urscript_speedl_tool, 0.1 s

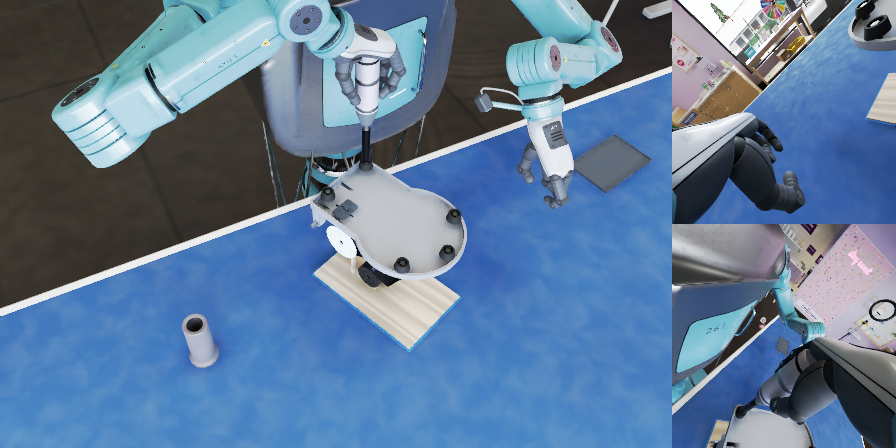R 45 633 758, 2 100 5, 90 -4 43, 27, tips 10 28 124, 24 70 126, 6 69 125. L 342 837 740, 0 100 0, -44 0 90, 21, tips 17 -22 106, 17 -72 108, 7 -43 74. Base. Camera 980, 0 78 63, 100 0 0

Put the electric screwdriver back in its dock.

speedl(in_tool([0.003, 0.006, -0.050, 0.00, 0.00, 0.00]), a=5) # right
rq_move(224) # right
set_thumb([-0.019, -0.008, 0.002]) # right
set_index([0.000, 0.000, 0.000]) # right
set_middle([0.000, 0.000, 0.000]) # right
speedl(in_tool([0.000, 0.000, 0.000, 0.00, 0.00, 0.00]), a=5) # left
rq_move(199) # left
set_thumb([0.000, 0.000, 0.000]) # left
set_index([0.000, 0.000, 0.000]) # left
set_middle([0.000, 0.000, 0.000]) # left
set_base([0.000, 0.000, 0.00])
